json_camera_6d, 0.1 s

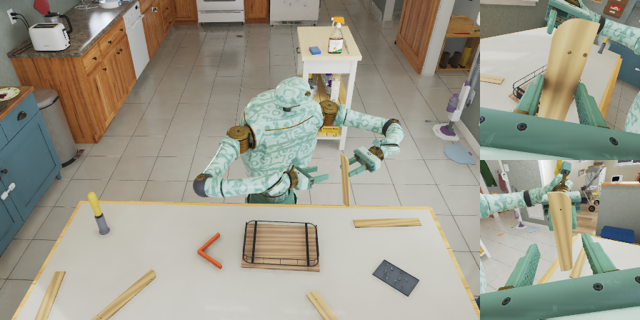R 310 51 1498, 90 -16 41, 44 41 -80, 61. L 433 40 1556, -88 45 -16, -41 -53 74, 44. Base. Camera 1305, -4 -80 -60
{"right": {"position": [0.310, 0.051, 1.498], "rotation": [0.036, -0.899, -0.436, 0.443, 0.406, -0.799], "gripper": 0.061}, "left": {"position": [0.433, 0.040, 1.556], "rotation": [-0.249, -0.717, -0.652, -0.413, -0.530, 0.740], "gripper": 0.044}, "base": [0.000, 0.000, 0.000]}

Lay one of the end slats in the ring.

{"right": {"position": [0.344, 0.037, 1.502], "rotation": [-0.027, -0.816, -0.578, 0.434, 0.511, -0.742], "gripper": 0.061}, "left": {"position": [0.429, 0.037, 1.549], "rotation": [-0.099, -0.779, -0.619, -0.423, -0.531, 0.735], "gripper": 0.040}, "base": [0.000, 0.000, 0.000]}
